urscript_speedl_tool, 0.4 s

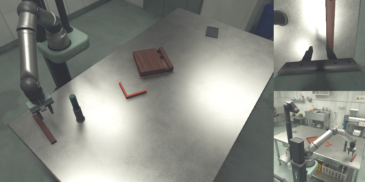R -469 876 610, -1 100 0, -74 -1 -67, 46. Base. Camera 933, 0 75 66, 100 0 0

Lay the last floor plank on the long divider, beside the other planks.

speedl(in_tool([0.009, 0.024, 0.007, 0.00, 0.00, 0.00]), a=5)
rq_move(149)
set_base([0.000, 0.000, 0.000])
